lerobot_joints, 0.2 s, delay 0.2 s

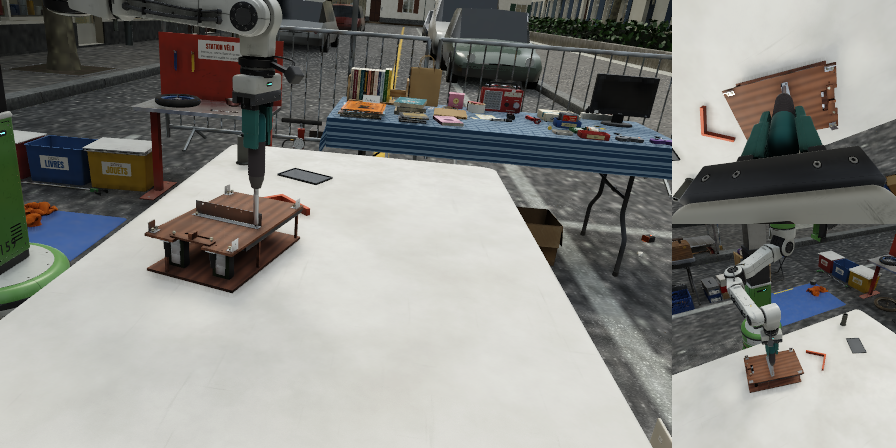R joints 75 78 -91 76 -101 86 19, 786 -309 1020, 1 0 -100, -30 -95 -1, 32. Torso joints 549. Base. Camera 1051 -1332 1266, -9 93 -36, 99 13 7
{"j1.pos": 75.5, "j2.pos": 78.2, "j3.pos": -91.1, "j4.pos": 75.9, "j5.pos": -101.0, "j6.pos": 85.7, "j7.pos": 18.5, "grip.pos": 34, "t1.pos": 549.2, "forward.pos": 0.0, "left.pos": 0.0, "turn_left.pos": 0.0}

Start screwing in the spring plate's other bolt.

{"j1.pos": 75.5, "j2.pos": 78.4, "j3.pos": -91.3, "j4.pos": 76.5, "j5.pos": -101.2, "j6.pos": 85.8, "j7.pos": 19.2, "grip.pos": 0, "t1.pos": 549.2, "forward.pos": 0.0, "left.pos": 0.0, "turn_left.pos": 0.0}
